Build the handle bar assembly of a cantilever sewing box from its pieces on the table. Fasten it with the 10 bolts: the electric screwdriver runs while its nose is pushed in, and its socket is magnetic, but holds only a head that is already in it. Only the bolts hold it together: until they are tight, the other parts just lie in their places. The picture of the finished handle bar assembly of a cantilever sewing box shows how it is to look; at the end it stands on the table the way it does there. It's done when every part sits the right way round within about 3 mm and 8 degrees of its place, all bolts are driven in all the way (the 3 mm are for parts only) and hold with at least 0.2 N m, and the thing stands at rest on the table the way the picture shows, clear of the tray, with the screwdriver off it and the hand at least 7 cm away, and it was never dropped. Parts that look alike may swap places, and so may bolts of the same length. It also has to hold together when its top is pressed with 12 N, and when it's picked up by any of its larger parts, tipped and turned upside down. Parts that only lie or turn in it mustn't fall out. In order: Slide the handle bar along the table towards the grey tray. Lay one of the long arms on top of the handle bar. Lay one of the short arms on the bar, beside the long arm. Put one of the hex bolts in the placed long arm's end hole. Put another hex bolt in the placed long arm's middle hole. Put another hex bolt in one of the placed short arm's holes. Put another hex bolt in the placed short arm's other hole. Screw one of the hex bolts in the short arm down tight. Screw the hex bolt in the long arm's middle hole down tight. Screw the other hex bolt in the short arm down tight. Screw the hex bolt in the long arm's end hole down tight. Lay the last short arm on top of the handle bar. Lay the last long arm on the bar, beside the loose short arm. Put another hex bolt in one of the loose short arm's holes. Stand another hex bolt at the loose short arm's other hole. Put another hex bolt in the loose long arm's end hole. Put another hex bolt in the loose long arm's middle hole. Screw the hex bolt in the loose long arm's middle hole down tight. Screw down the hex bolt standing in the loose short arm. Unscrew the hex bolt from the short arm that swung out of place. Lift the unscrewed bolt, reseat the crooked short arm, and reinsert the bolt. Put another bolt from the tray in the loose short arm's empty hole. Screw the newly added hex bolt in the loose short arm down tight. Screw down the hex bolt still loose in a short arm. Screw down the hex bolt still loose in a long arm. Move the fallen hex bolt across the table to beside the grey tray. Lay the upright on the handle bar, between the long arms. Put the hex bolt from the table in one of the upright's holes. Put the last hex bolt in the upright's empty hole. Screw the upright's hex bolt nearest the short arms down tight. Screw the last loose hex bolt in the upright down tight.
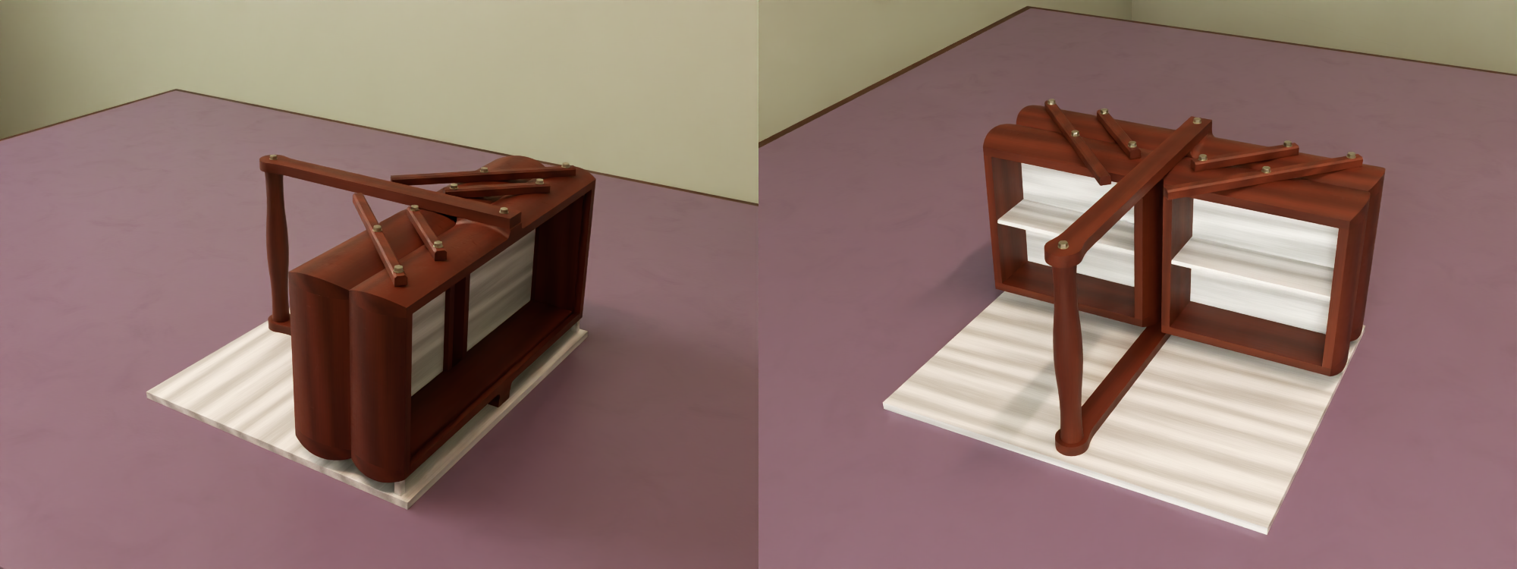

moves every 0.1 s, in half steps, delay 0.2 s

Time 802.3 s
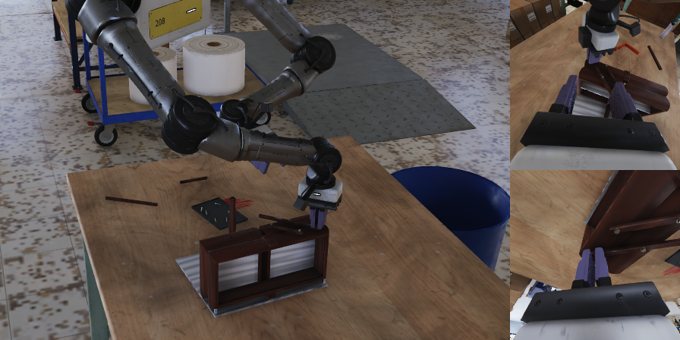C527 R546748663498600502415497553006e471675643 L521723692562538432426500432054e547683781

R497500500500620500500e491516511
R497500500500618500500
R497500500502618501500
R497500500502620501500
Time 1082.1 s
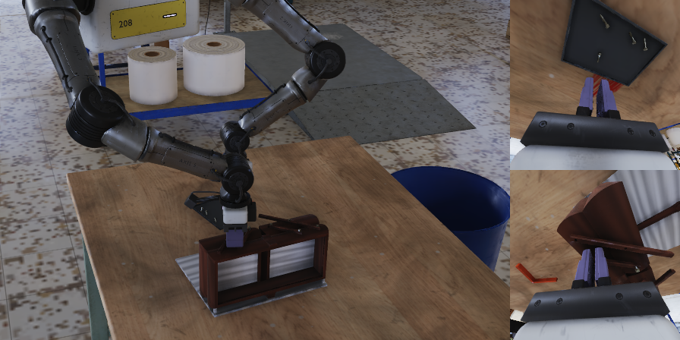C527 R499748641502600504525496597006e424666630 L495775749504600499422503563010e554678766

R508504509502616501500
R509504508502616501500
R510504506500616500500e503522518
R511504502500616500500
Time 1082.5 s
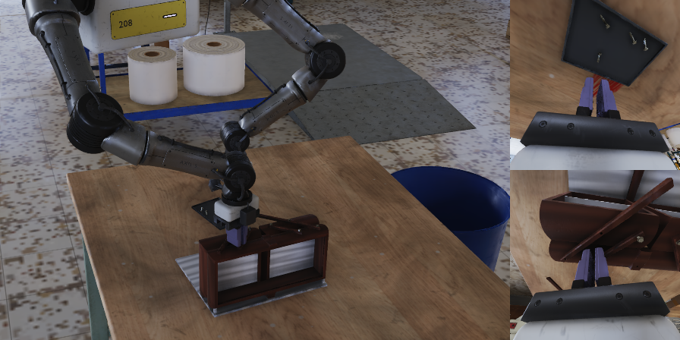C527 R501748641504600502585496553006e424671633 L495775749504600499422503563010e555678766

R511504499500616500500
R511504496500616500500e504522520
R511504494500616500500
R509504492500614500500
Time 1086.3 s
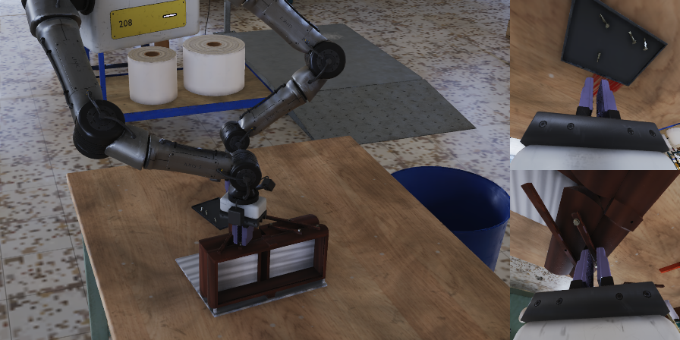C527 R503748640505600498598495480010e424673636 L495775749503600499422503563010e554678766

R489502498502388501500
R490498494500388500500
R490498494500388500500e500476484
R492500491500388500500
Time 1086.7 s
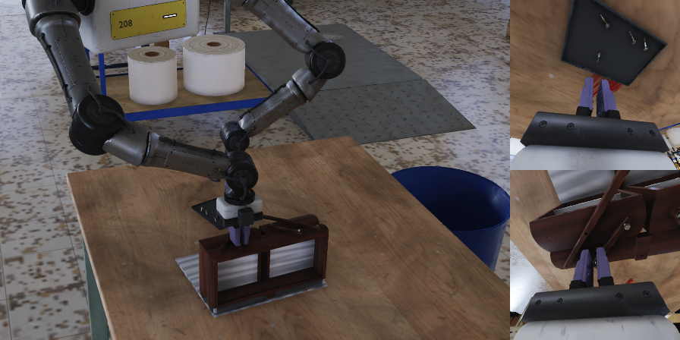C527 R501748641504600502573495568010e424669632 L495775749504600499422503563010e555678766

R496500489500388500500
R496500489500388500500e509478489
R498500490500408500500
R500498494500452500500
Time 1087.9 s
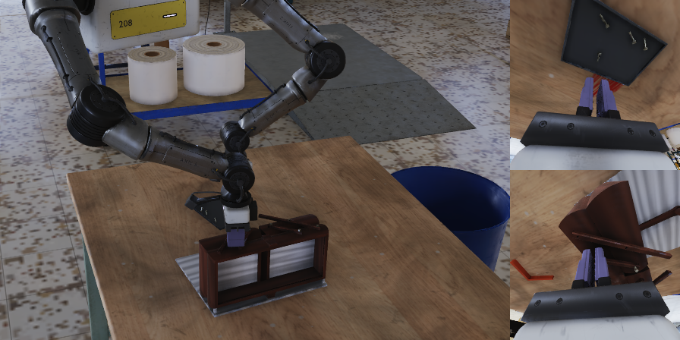C527 R499748640501600504487496599006e425663629 L495775749504600499422503563010e554678766

hold
hold
hold
hold
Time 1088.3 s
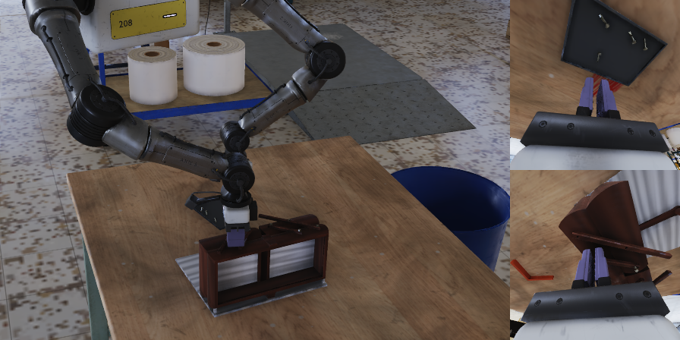C527 R499748640501600504487496599006e425663629 L495775749504600499422503563010e554678766

hold
R497502500500502500500
R499504504500534500500
R501504508500580500500
R502504513500606500500e496518510
R501504514502614501500
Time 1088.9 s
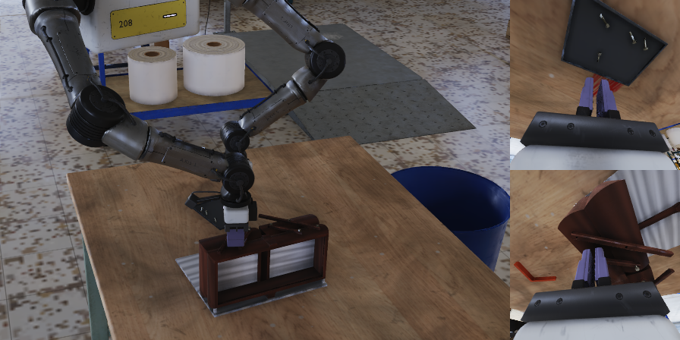C527 R499748640502600504515496599006e424665629 L495775749504600499422503563010e554678766

R502504513502616501500
R505504510502616501500e497524513
R509500505500614500500
R513500501500614500500
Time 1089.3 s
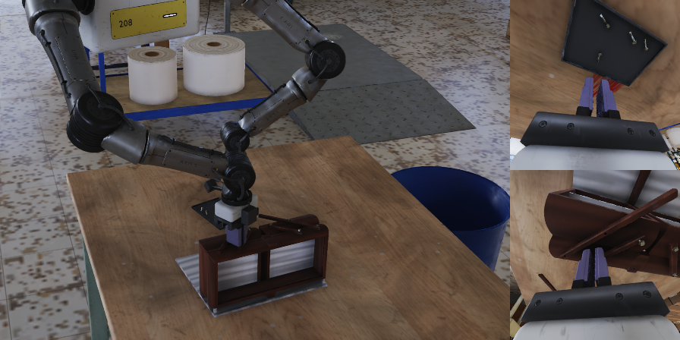C527 R500748641504600502579495562006e424670632 L495776749503600499422503563010e554678766

R514500499500614500500e504520520
R514502499500614500500
R511502496498614499500
R508502497500614500500e501520517
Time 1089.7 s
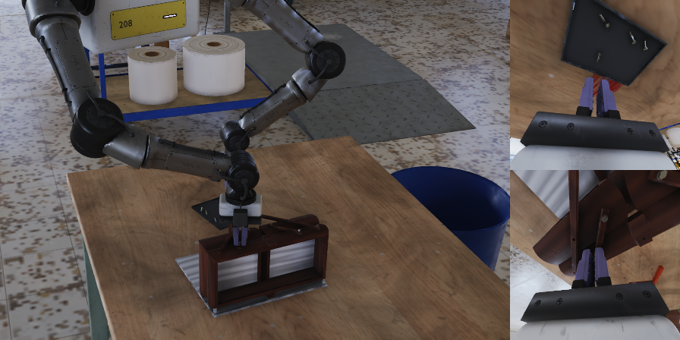C527 R503748640504600499598496481006e424674636 L495775749504600499422503563010e555678766

R505502494500614500500
R505502491500614500500
R502502494500580500500
R501500496499534502500
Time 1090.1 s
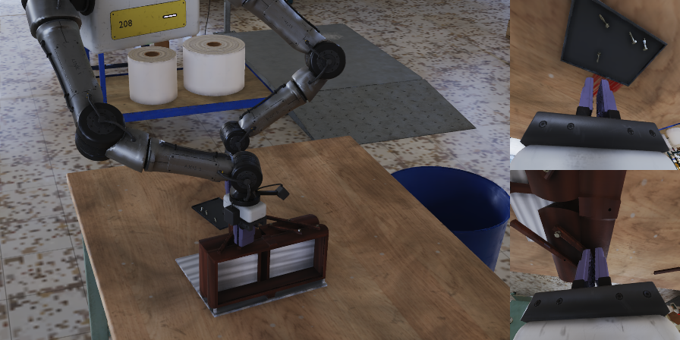C527 R503748638502600496549496413006e424679640 L495775749504600499422503563010e555678766

hold
R500500500
hold
hold
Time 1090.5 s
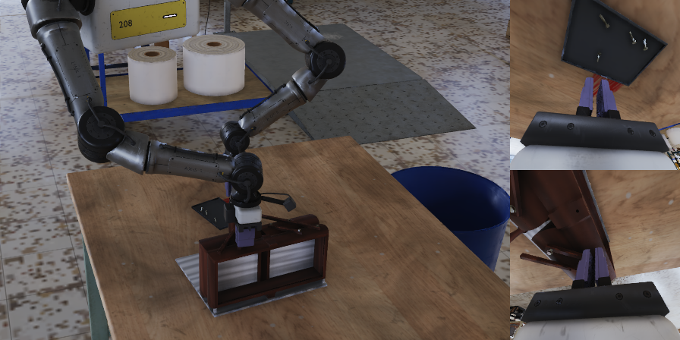C527 R503748637500600496526496403006e424680641 L495775749504600499422503563010e555678766

R500498500
hold
R501496498
hold
hold
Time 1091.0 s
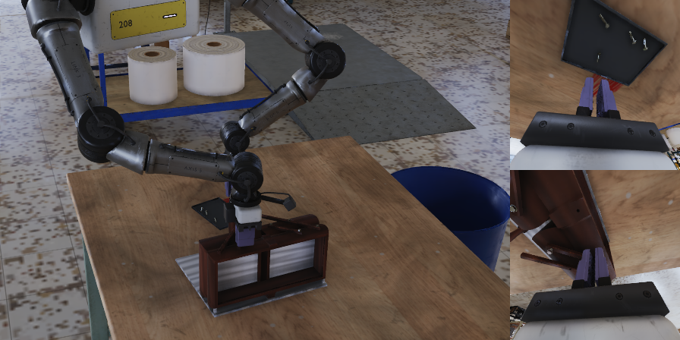C527 R503748637500600496526496403006e424680641 L495775749504600499422503563010e555678766

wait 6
R500502503
hold
R500504500
R500504503501482498500e501492493
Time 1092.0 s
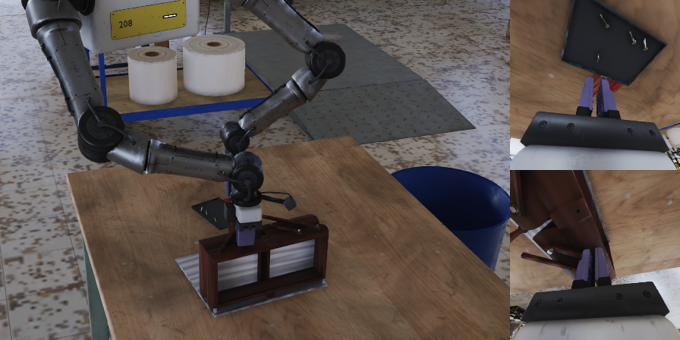C527 R503748638500600496526496403006e424680641 L495775749504600499422503563010e555678766

R500502506501438498500
R501502511500402500500
R495502514500388500500e499480483
R491502513501384498500
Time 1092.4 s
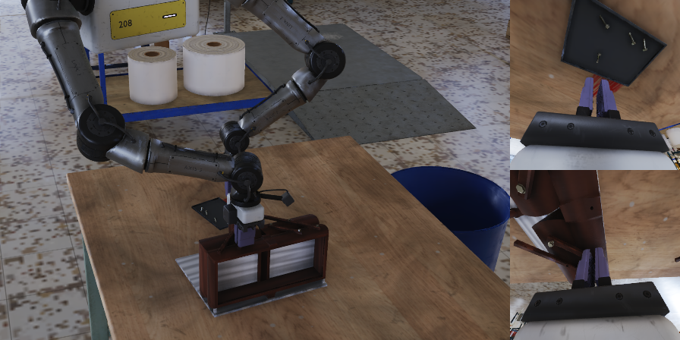C527 R503748638501600496562496422006e425678639 L494776749503600499422503563010e555678766

R488502508501384498500
R485502502501384498500e493478478
R487502497502384501500
R490502494500384503500
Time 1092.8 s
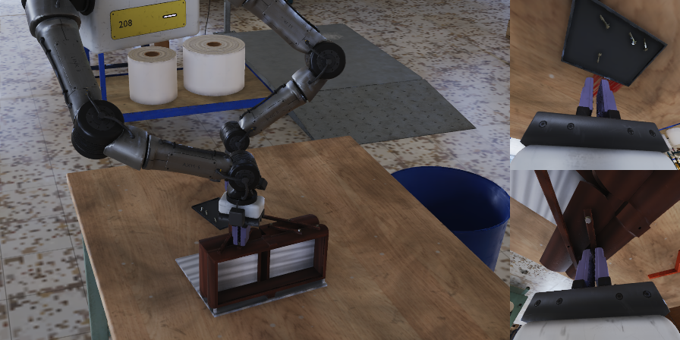C527 R502748641505600499600495497006e423673635 L495775749504600499422503563010e554678766

R494502492499386502500e506476484
R498502490500386500500
R498502490498386499500
R498500490500384497500e505476488
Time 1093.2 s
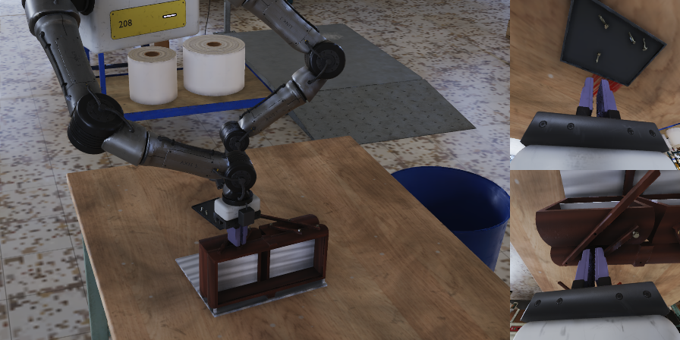C527 R500748641503600503567496574006e424668631 L494776749503600499422503563010e555678766

R499500489498384499500
R501500487500384500500
R503500487500386500500
R506500487500386500500e514480493
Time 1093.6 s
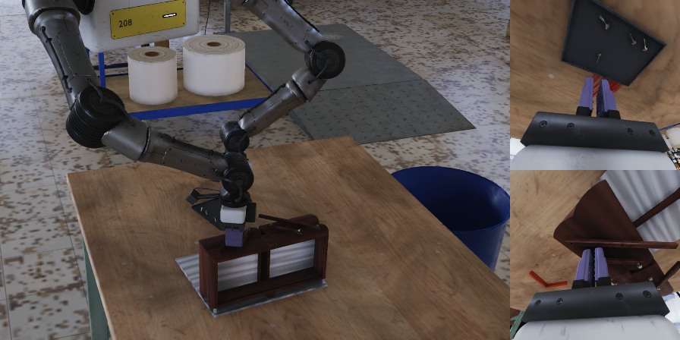C527 R498748640500600505487495599005e425664629 L495776749503600499422503563010e554678766

R512500489498386499500
R515500492500384497500
R515500495501384498500e520486504
R517502499498386499500
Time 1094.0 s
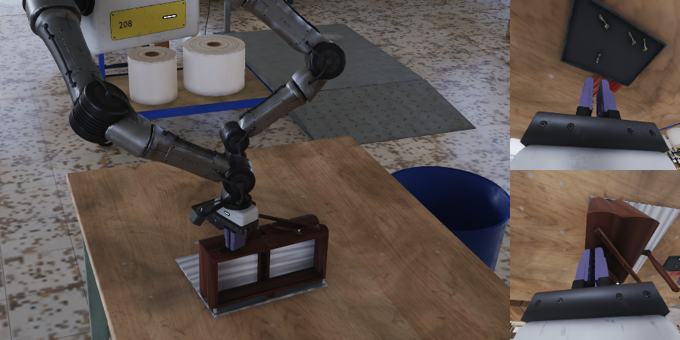C527 R497748638496600503411495545006e428660628 L494776749503600499422503563010e555678766

R516502500498386499500
R513502503500386500500
R510504506500384500500e517490507
R511504509501384498500
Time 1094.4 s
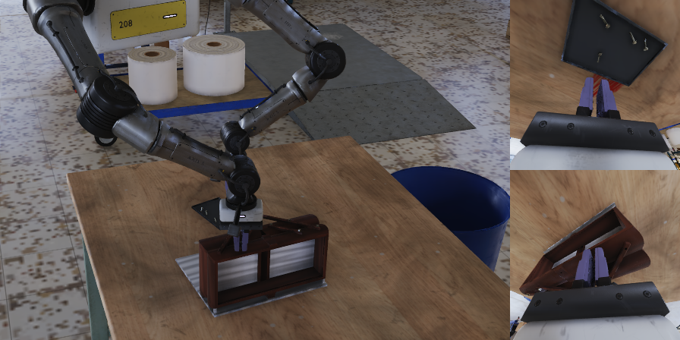C527 R499748636496600499404496472006e432658629 L495775749504600499422503563010e555678766

R509502511500386500500
R507502514500384500500e514494505
R504504514500384500500
R502504513502404501500
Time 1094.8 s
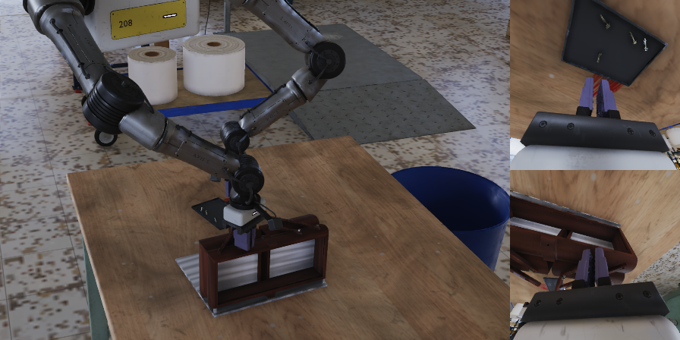C527 R502748636498600496470495405006e435656630 L495776749503600499422503563010e554678766

R501504508502448501500
R500504506501484498500
hold
hold
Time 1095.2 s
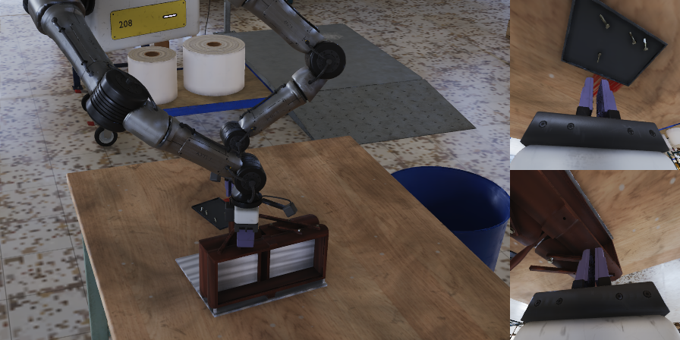C527 R503748637500600496504496400005e436656631 L495775749504600499422503563010e555678766

hold
hold
hold
R500504503500506500500
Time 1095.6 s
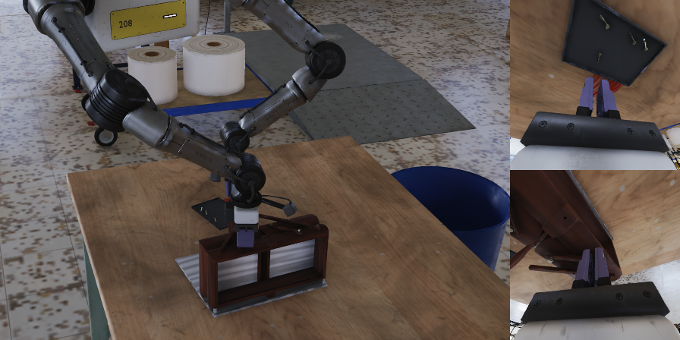C527 R503748637500600496504496400005e436656631 L495775749504600499422503563010e555678766

R501506498500544500500e503502503
R501506496500586500500
R497506495501608498500
R493506496501614498500e487510497
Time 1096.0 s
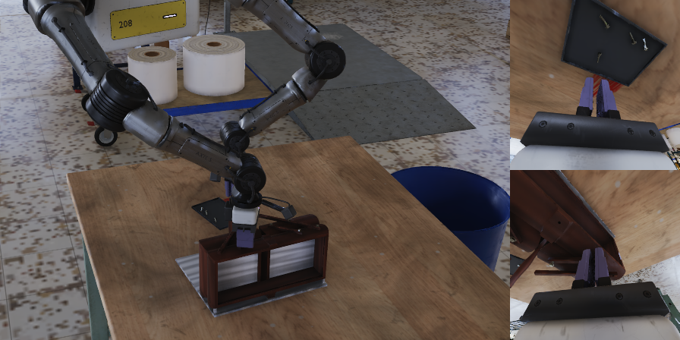C527 R502748636498600496473495404006e436656631 L495776749504600499422503563010e555678766

R489506498500616500500
R487506497500616500500
R486506498500614500500e484510494
R487506499500614500500
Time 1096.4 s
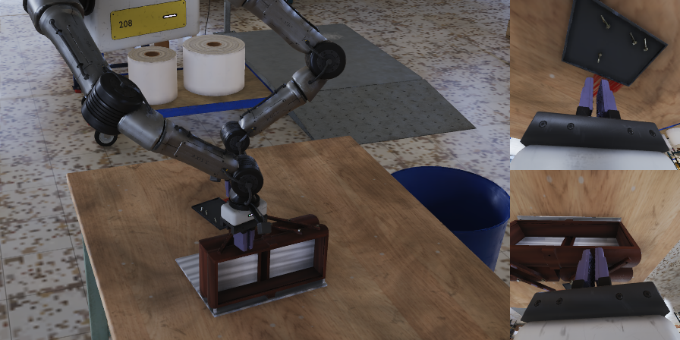C527 R500748636496600499406496466006e432658630 L495775749504600499422503563010e555678766

R489506501500614500500
R492504503500614500500e487512499
R491504508500616500500
R489506512500616500500
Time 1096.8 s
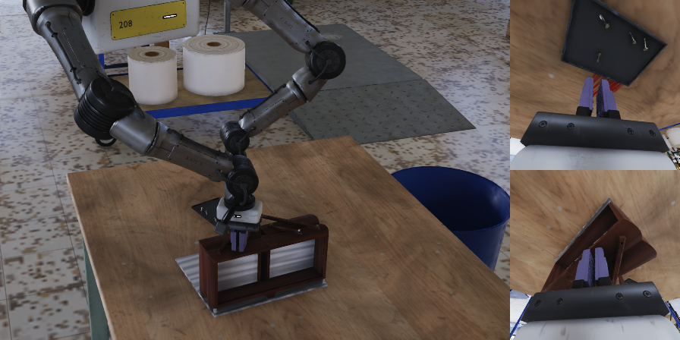C527 R498748638497600503412496547006e429659628 L495775749504600499422503563010e555678766

R489506512502614501500e486514501
R491506513502614501500
R494506513502614501500
R497506513502614501500
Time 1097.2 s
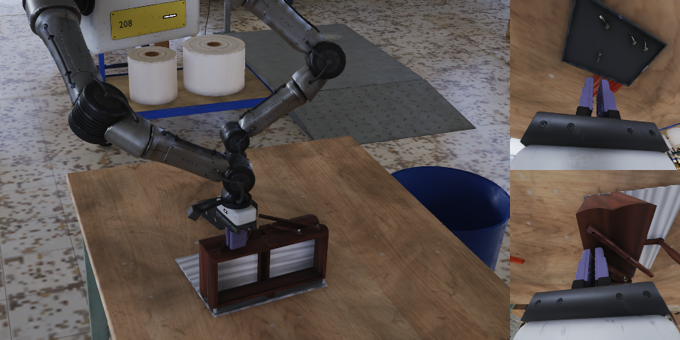C527 R498748640500600504466496594006e426662628 L495775749504600499422503563010e555678766

R499506513502614501500e495520512
R504502511500614500500
R506504511500614500500
R508504509500614500500e498522514
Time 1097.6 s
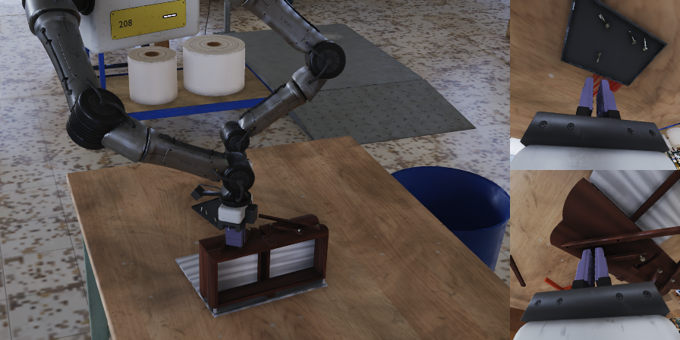C527 R500748641503600503556496583006e424666630 L495775749504600499422503563010e554678766

R509502508500614500500
R509502505500614500500
R510502504501614498500e501522517
R513500501501612498500
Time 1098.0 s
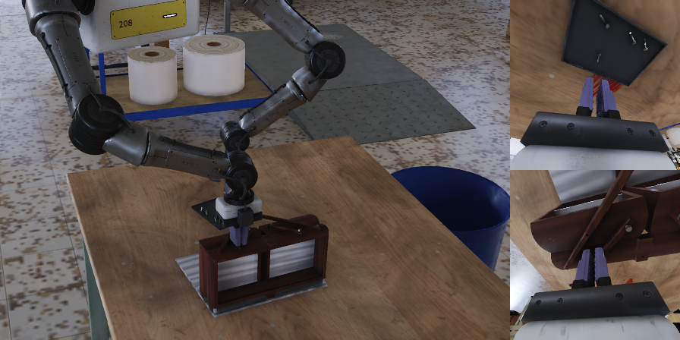C527 R502748641504600500597496523006e424672634 L495775749504600499422503563010e554678766

R511500499500612500500
R510502498500612500500e503520518
R510502495501612498500
R508502494501610498500
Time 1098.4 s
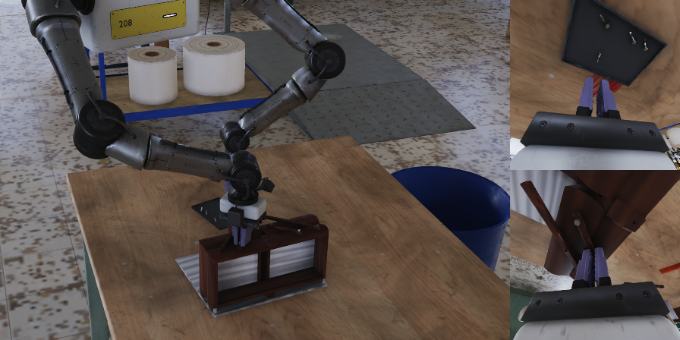C527 R503748639503600496575496434006e425676637 L495775749504600499422503563010e554678766

R505502494500586500500
R503502497500556500500e500508506
R501502498501542498500
R503502500501538498500e492536533
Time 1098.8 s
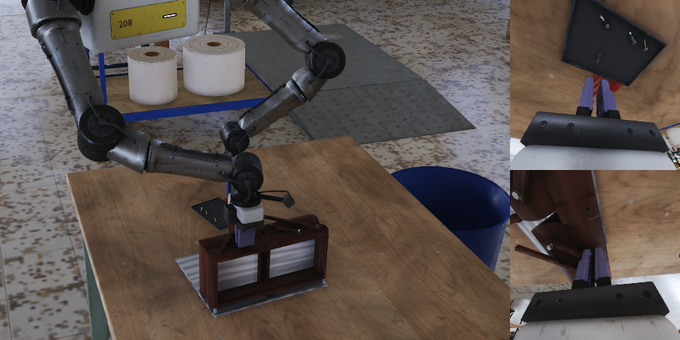C527 R503748638500600495531496405006e425679640 L495776749504600499422503563010e555678766

R503502500501536498500e492564570
R500502500500534500500e496564580
R499504502500522500500
hold
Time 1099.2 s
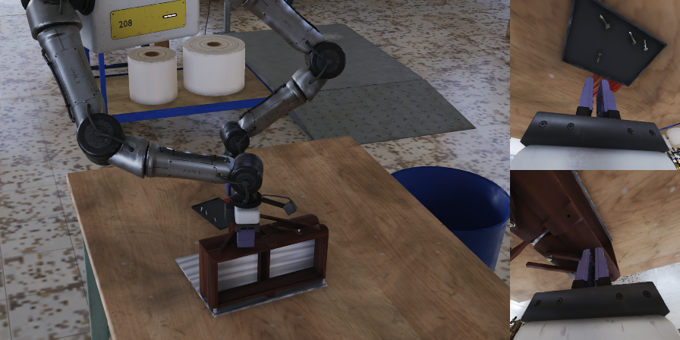C527 R502748637499600496502496400006e424689651 L495776749504600499422503563010e555678766

hold
hold
hold
R500502503e501506508
